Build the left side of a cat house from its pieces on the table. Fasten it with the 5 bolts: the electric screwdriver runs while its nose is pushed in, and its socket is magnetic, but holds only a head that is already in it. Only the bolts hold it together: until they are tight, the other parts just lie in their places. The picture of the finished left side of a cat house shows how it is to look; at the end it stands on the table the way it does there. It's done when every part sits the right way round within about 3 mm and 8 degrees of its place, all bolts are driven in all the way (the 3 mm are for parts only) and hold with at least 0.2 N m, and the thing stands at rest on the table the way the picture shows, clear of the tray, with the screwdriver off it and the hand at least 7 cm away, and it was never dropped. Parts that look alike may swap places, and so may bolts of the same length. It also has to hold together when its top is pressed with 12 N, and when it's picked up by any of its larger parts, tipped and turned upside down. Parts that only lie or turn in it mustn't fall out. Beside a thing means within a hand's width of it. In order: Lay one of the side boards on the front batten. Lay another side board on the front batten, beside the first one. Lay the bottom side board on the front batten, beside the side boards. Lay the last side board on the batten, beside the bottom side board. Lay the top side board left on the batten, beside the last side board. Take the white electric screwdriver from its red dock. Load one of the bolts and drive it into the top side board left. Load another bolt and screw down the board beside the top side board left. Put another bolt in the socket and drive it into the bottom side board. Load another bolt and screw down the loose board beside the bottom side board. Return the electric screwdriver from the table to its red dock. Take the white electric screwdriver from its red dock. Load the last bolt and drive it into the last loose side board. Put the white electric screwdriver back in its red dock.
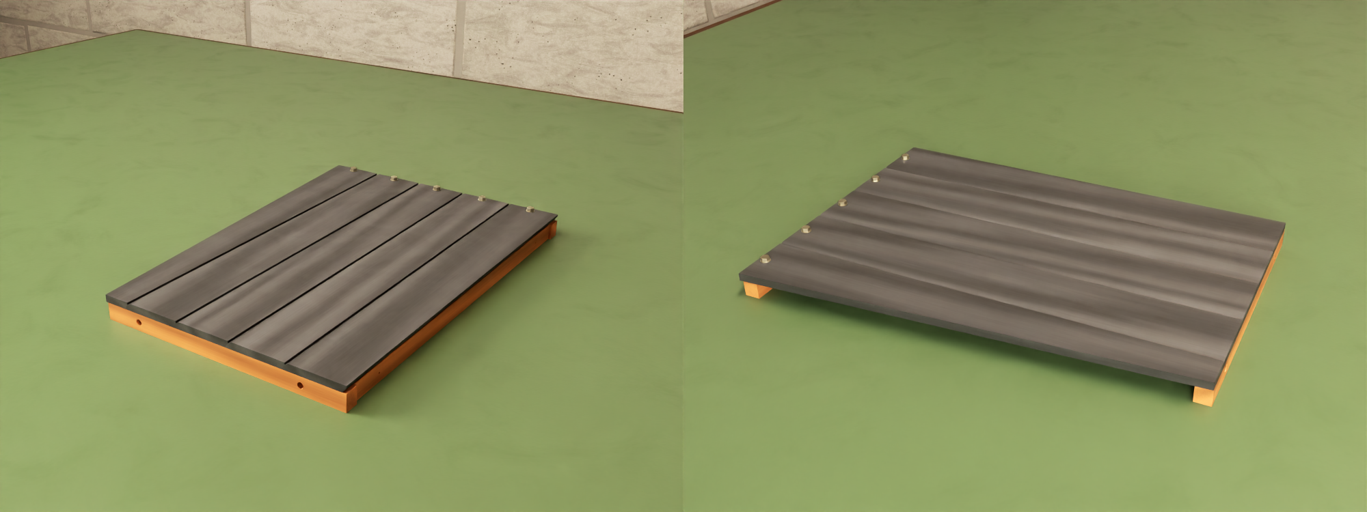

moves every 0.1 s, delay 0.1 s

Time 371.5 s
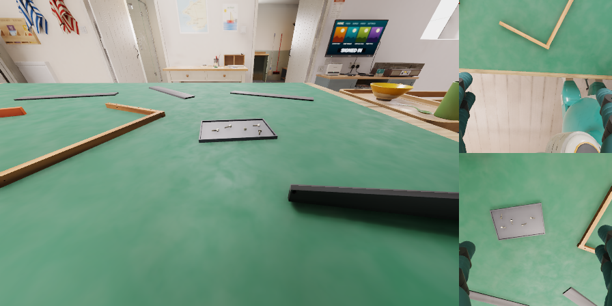C532 R490475314500600500400500499126t500425646i512574647m488574647e557449309 L415444275500600500600500501126t500575645i512426647m488426647e375413218

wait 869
L498501501
L496502503501499499500
L492503506501498497500
L489504508501498497500
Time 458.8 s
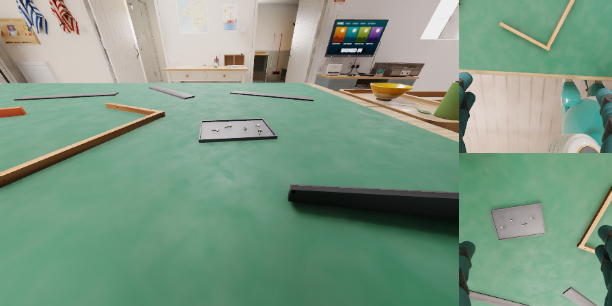C532 R490475314500600500400500499126t500425646i512574647m488574647e557449309 L414445276502600501600498502126t500575645i512426647m488426647e374416219

L487507511501498497500
L485509514502498496500e489517507
L484511517502497495500e487520511
L485514519501498496500e488520514
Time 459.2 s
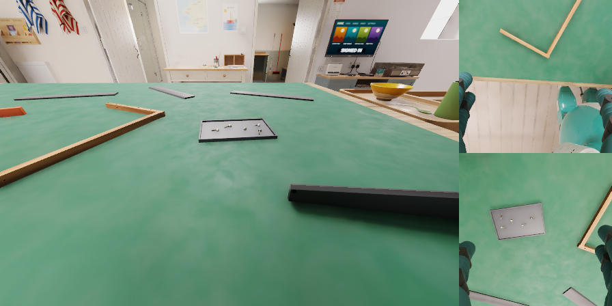C532 R490475314500600500400500499126t500425646i512574647m488574647e557449309 L407448282508600503599492506126t500575645i512426647m488426647e369422222

L487516521500499497500e489519517
L490518523500499498500e490519520
L492518524500500499500e493518522
L495518525499501500500
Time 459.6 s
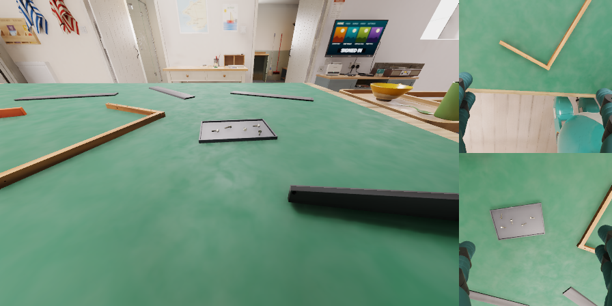C532 R490476314500600500400500499126t500425646i512574647m488574647e557450309 L403456292512599503599488507126t500575645i512426647m488426647e365431230

L497518525499501501500
L500516524499501502500
L502514522499502503500e501506525
L503512521499503505500e503502523
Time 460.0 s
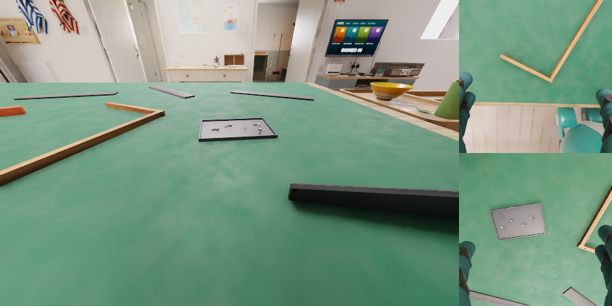C533 R490477314500600500400500499126t500425646i512574647m488574647e557450309 L402464303510600500599490505126t500575645i512426647m488426647e365437242

L503510519500502505500
L504508517500502505500e505499518
L503506513500502505500
L502503509500501504500
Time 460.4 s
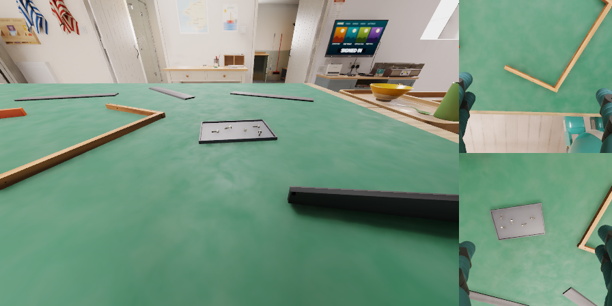C532 R490476314500600500400500499126t500425646i512574647m488574647e557449309 L404467310503600500600497501126t500575645i512426647m488426647e367435250

L501503506500501503500e503498506
L501501504
hold
hold
